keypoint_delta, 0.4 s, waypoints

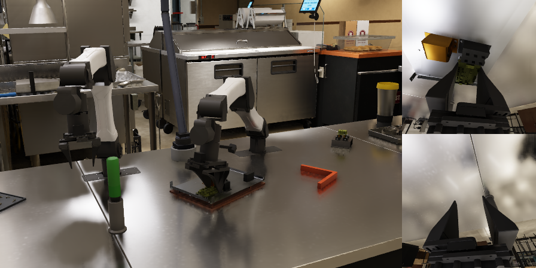R -341 401 1168, 5 98 -18, 96 0 27, 56. L 34 516 1259, -12 98 -14, 72 -1 -70, 44. Camera 1307, 0 26 96, 100 2 0

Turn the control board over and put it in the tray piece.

R500500500496500499504500501 L500499500510500488489501509
